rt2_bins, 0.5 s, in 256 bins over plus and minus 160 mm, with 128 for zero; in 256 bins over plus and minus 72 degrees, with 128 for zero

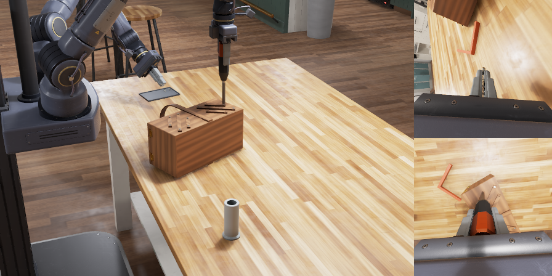R 574 -170 1075, 0 -1 -100, 0 -100 1, 32. L 464 209 879, 39 -68 -62, -57 35 -75, 2. Base. Camera -83 -1859 1673, 30 85 -44, 94 -34 -1

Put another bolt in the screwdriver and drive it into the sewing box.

0 128 128 128 128 128 128 253 118 85 148 82 172 152 255 128 128 128
